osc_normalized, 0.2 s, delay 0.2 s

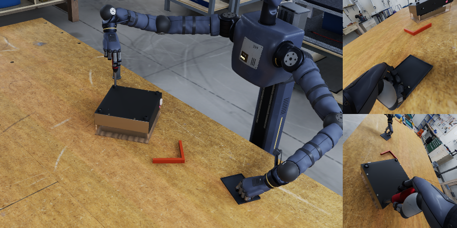R 647 -315 247, -2 -9 -100, 29 95 -10, 21, tips 17 31 123, 24 66 125, 5 67 125, -10 43 56, -22 42 51. L 492 464 -2, -15 -23 -96, -83 55 0, 2, tips 19 -35 106, 18 -60 108, 6 -43 74, -10 -40 66, -21 -39 59. Base. Camera 1475 1273 1152, -49 -67 -55, -83 56 6

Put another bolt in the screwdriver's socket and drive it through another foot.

[0.000, 0.000, 0.000, 0.000, 0.000, 0.000, 0.88, 0.000, 0.000, 0.000, 0.000, 0.000, 0.000, 0.000, 0.000, 0.000, 0.000, 0.000, 0.000, 0.000, 0.000, 0.000, 0.000, 0.000, 0.000, 0.000, 0.000, 0.000, 1.00, -0.002, -0.032, -0.004, 0.001, 0.033, -0.003, 0.000, 0.000, 0.000, 0.000, 0.000, 0.000, 0.000, 0.000, 0.000, 0.000, 0.000, 0.000]
